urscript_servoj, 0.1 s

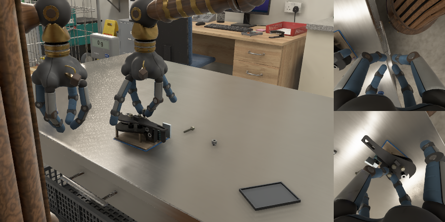R joints 51 60 -114 103 55 -75 9, 563 -164 93, 1 2 -100, 58 82 2, 11, tips 0 -15 179, 115 0 177, 0 15 179, -127 0 173. L joints 52 34 -114 117 31 -101 71, 404 16 108, 0 0 -100, -100 3 0, 29, tips 0 24 179, 24 0 179, 0 -24 179, -23 1 179. Torso joints 515. Base. Camera -404 -375 488, 92 14 -37, 15 -99 1
servoj([0.8819, 1.0498, -1.9900, 1.8048, 0.9515, -1.3123, 0.1551]) # right
rq_move(240) # right
set_thumb([0.000, -0.015, 0.179]) # right
set_index([0.115, 0.000, 0.177]) # right
set_middle([0.000, 0.015, 0.179]) # right
set_ring([-0.127, 0.000, 0.173]) # right
servoj([0.9063, 0.5876, -1.9866, 2.0481, 0.5386, -1.7542, 1.2322]) # left
rq_move(218) # left
set_thumb([0.000, 0.024, 0.179]) # left
set_index([0.024, 0.000, 0.179]) # left
set_middle([0.000, -0.024, 0.179]) # left
set_ring([-0.023, 0.001, 0.179]) # left
set_torso([0.515])
set_base([0.000, 0.000, 0.0000])

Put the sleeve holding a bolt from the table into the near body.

servoj([0.8808, 1.0450, -1.9931, 1.7979, 0.9469, -1.3077, 0.1535]) # right
rq_move(255) # right
set_thumb([0.000, -0.009, 0.175]) # right
set_index([0.116, 0.000, 0.177]) # right
set_middle([0.000, 0.006, 0.174]) # right
set_ring([-0.130, 0.000, 0.170]) # right
set_ring([-0.024, 0.000, 0.179]) # left
